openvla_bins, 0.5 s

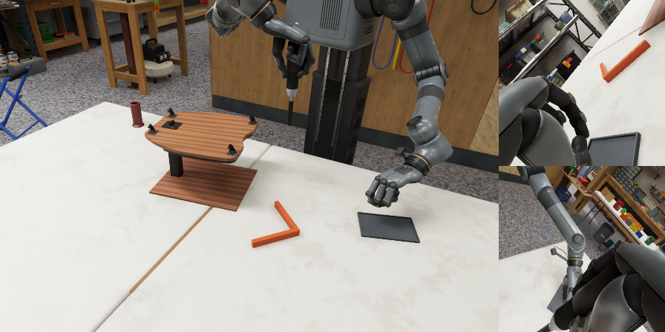R 107 -233 861, 9 86 50, 99 -4 -11, 20, tips 11 28 123, 25 65 124, 6 64 124, -14 43 56. L 343 111 940, -31 92 24, 81 13 57, 0, tips 17 -40 107, 24 -51 109, 6 -44 67, -13 -42 59. Base. Camera 1406, 2 -84 -54

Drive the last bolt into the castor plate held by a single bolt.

128 128 128 128 128 128 13 128 128 128 128 128 128 128 128 128 128 128 128 79 101 128 89 151 185 0 128 128 128 128 128 128 128 128 128 128 128 128 128 128 128
